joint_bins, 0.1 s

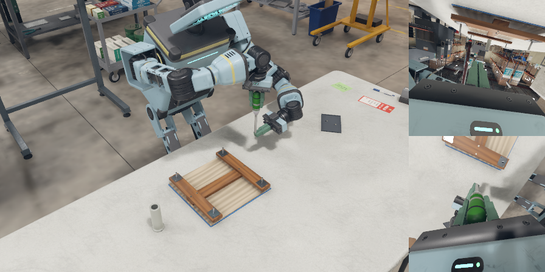R joints 125 8 -84 85 -81 97 -45, 480 25 290, 0 0 -100, -83 -55 0, 31. L joints 62 32 -47 89 120 -61 103, 482 37 134, -12 -97 -21, 99 -12 0, 1. Torso joints 422. Base. Camera 1406 -919 1122, -65 47 -60, 61 79 -4

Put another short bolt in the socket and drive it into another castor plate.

127 128 129 128 127 129 114 0 128 128 128 128 128 128 128 1 128 128 128 128
